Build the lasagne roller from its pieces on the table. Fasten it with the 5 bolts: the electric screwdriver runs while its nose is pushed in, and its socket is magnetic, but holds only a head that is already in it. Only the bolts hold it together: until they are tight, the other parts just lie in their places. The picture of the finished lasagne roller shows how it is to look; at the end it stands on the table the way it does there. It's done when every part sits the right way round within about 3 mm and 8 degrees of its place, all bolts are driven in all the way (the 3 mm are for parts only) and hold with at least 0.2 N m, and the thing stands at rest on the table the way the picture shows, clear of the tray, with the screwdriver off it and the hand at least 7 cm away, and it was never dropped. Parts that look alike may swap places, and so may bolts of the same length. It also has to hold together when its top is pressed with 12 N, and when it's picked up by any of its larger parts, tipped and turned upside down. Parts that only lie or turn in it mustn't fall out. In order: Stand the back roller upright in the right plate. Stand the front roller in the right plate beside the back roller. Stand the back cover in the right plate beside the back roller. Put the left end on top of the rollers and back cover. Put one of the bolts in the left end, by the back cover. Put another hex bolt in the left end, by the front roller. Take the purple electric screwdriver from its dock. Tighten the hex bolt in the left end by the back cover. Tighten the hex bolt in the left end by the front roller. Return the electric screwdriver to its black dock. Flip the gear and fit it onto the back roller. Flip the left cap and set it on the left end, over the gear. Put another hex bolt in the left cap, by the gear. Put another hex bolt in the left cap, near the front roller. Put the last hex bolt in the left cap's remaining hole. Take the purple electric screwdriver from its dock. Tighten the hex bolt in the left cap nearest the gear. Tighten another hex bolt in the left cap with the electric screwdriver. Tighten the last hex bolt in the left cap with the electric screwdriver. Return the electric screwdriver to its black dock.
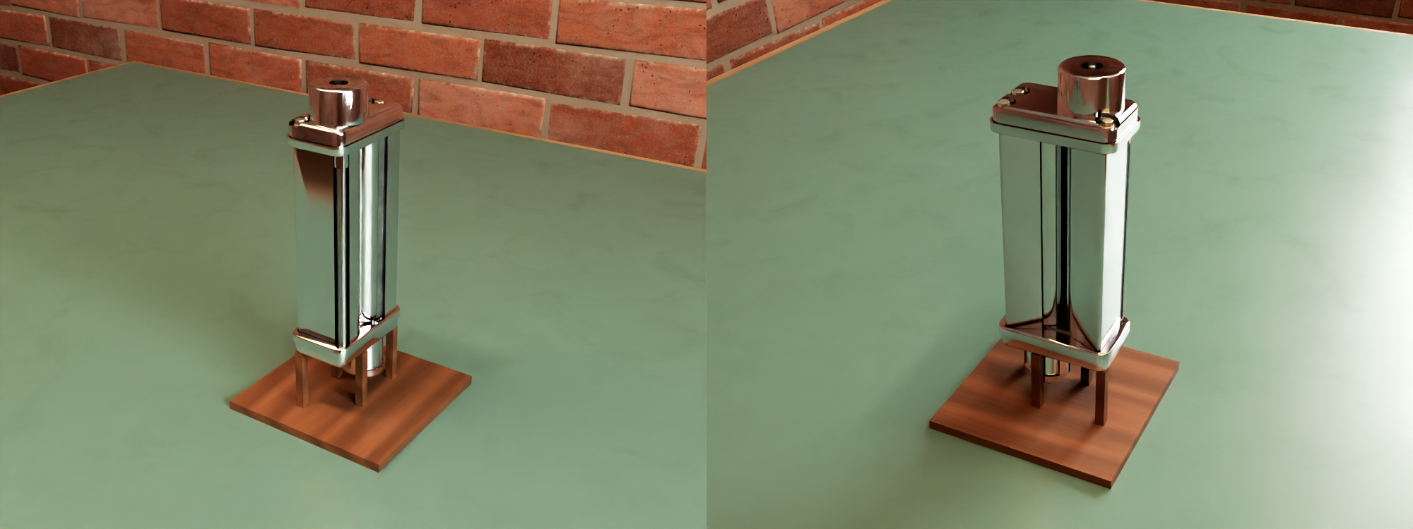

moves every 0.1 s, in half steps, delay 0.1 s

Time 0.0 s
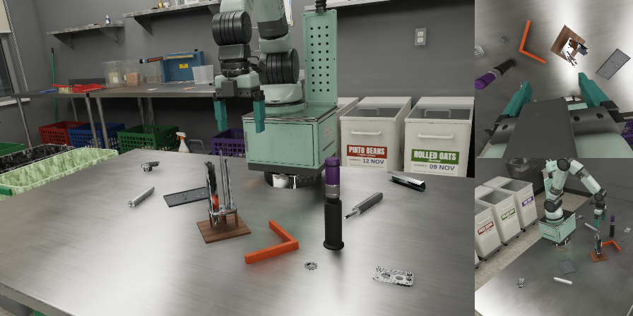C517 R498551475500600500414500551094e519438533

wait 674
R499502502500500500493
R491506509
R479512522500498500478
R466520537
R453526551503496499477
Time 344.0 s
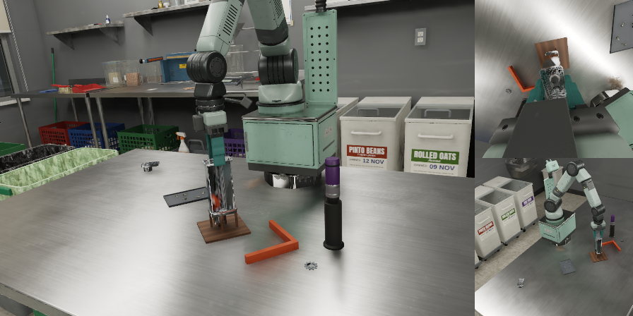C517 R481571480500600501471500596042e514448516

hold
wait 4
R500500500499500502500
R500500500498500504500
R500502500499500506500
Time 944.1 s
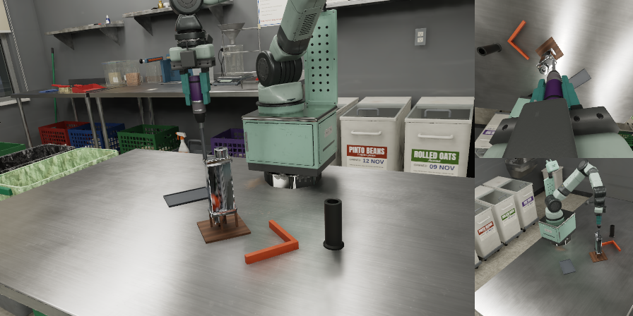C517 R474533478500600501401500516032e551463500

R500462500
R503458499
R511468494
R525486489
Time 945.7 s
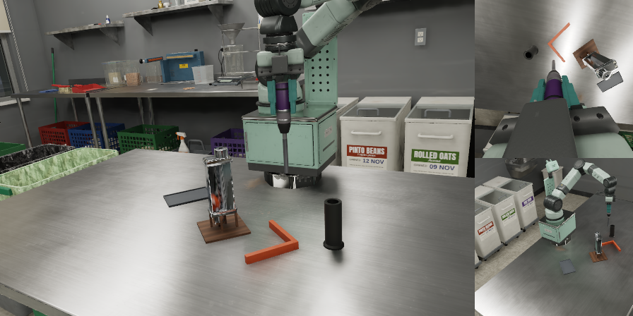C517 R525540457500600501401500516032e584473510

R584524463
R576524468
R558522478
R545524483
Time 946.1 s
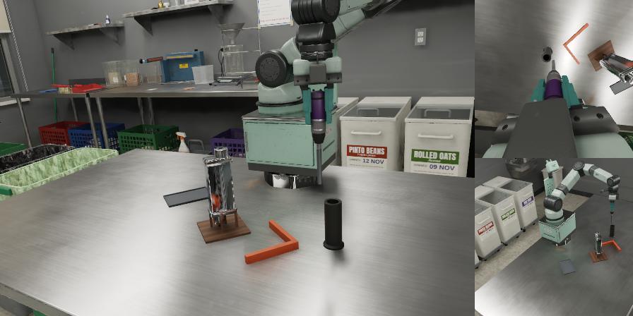C517 R542545450500600501401500516032e592478513

R526528490
R513532495
R503534499
R498528499
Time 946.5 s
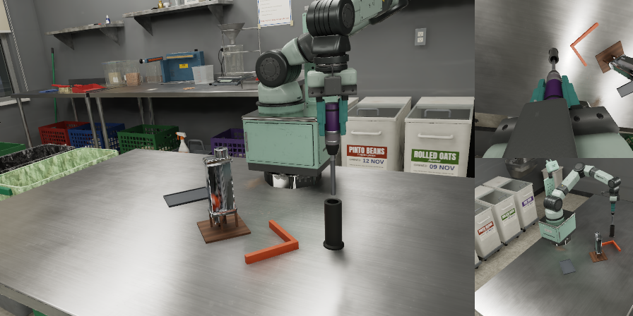C517 R547552448500600501401500516032e595482513

R500528500
R500528500
R499540502
R498554499
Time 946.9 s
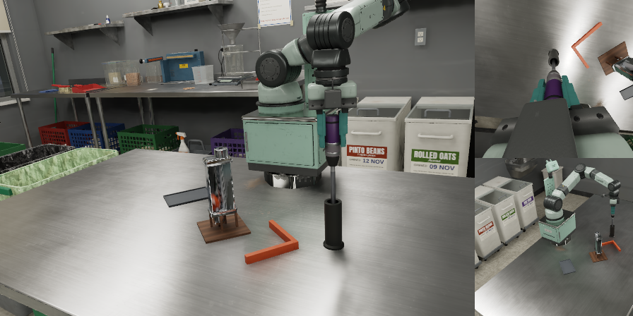C517 R546559448500600500401500516032e595485512

R498560499
R497560501e506536487
R499550502
R500540500
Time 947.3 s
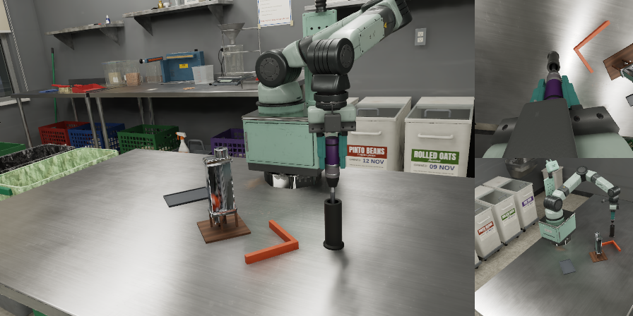C517 R546571448500600501401500516032e596491509

R501530498
R500522500
R500512500
hold
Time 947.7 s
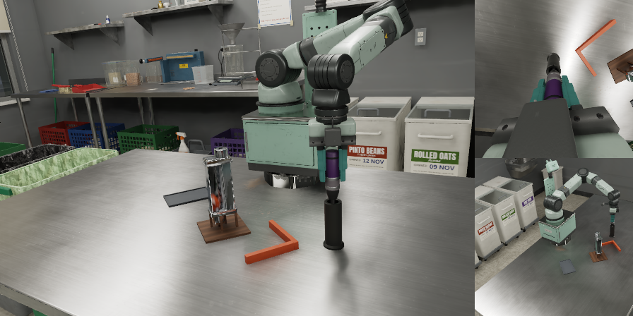C517 R546577448500600500401500516032e597495507

R500500500
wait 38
R500502500
R500506500
R500506500
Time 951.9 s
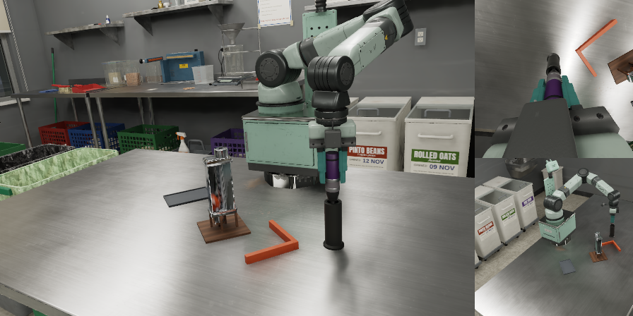C517 R546578448500600500401500516032e597496507

hold
R501500498
hold
R500500500
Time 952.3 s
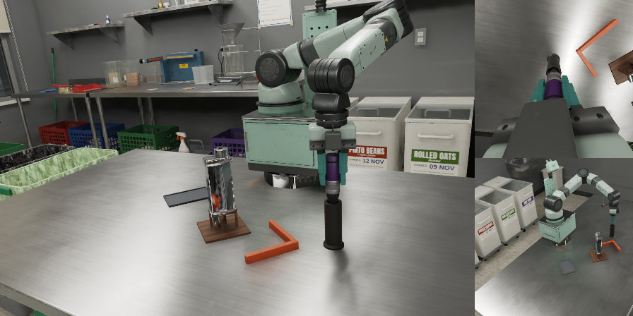C517 R546579448500600501401500516032e597496507

hold
R500500500
R500500500
R500500500
R500502500
R501504498
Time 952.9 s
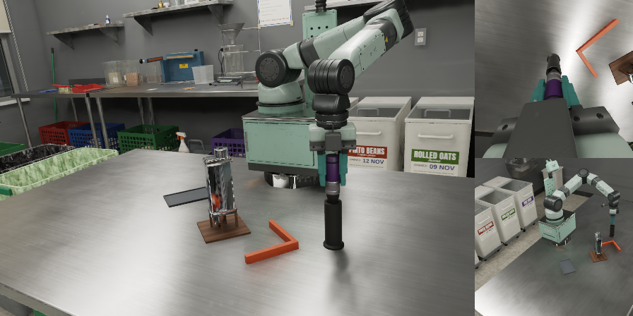C517 R546580448500600500401500516032e597496507

R501504498
R500504500
R500506500
R500506500
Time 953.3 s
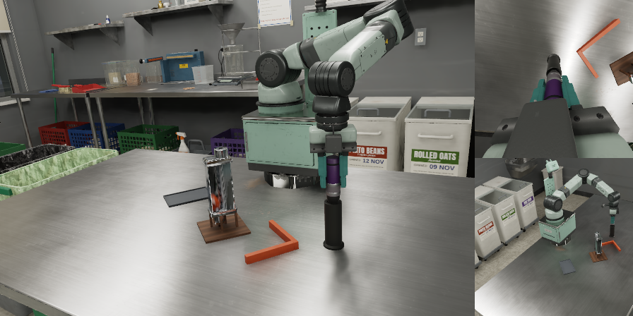C517 R546581448500600501401500516032e597497507

R501504498
hold
R500498500500500500500
hold
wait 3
